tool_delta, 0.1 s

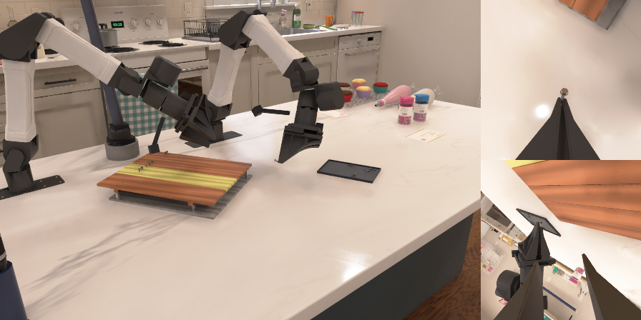R -91 341 995, 84 54 6, -46 66 60, 40. L 96 396 995, -23 78 -58, 3 60 80, 2. Camera 1209, -1 37 93, 100 3 0

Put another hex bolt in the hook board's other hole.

R480490516514493503499 L543490496515511489498
